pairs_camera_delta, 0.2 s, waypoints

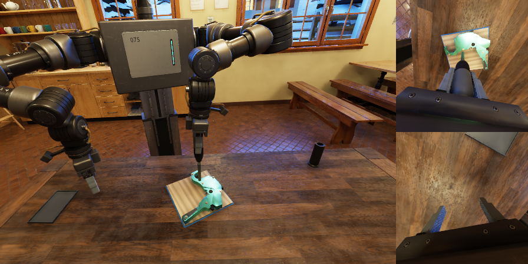R -361 171 610, 4 87 49, -56 -38 73, 80. L -1 53 635, -5 88 48, 7 48 -87, 35. Base. Camera 572, -5 -87 -49

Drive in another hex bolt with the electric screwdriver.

R: position x=+0 y=+0 z=+0 | L: position x=+9 y=+1 z=+2 rotation rx=-0.2 ry=+0.1 rz=-0.2 grip=-35 | base forward=+0 left=+0 turn_left=+0.0
